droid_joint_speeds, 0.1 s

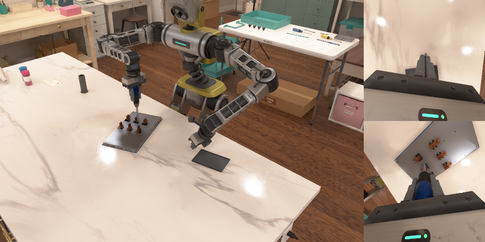R joints 82 30 -85 113 -96 92 -5, 375 -69 926, 1 2 -100, 100 -5 1, 31. L joints 71 75 -100 98 -64 57 -90, 363 308 804, -6 -52 -85, -99 12 -1, 2. Torso joints 400. Base. Camera 1246 1035 1683, -62 -56 -54, -67 74 0

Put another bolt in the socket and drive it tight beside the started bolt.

[0.00, 0.00, 0.00, 0.00, -0.01, 0.00, 0.00, 1.00, -0.73, -0.40, 0.36, -0.47, 1.69, 0.11, -1.24, 1.00, 0.000, 0.000, 0.000, 0.00]
